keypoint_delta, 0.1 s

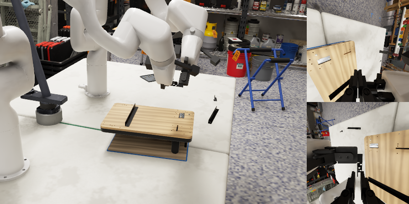R 67 361 1011, 18 71 68, -18 70 -69, 11. L 126 362 1034, -18 71 -68, -19 -71 -68, 1. Camera 610, 2 40 91, 100 -5 0

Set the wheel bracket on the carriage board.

R499501500500506492504490508 L500500500501503503499497497
